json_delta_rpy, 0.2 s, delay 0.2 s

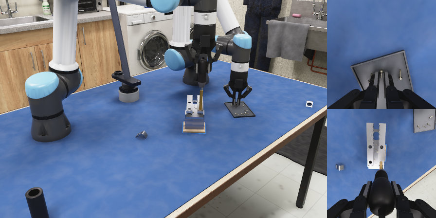R 452 17 266, 1 -1 -100, 71 71 0, 35. L 413 309 28, 1 0 -100, 80 60 0, 8. Camera 1119 -760 592, -68 59 -44, 66 75 -1

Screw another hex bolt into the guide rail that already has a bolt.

{"right": {"position": {"x": 0.1, "y": 0.0, "z": -3.6}, "grip": 0.29}, "left": {"grip": 0.11}}
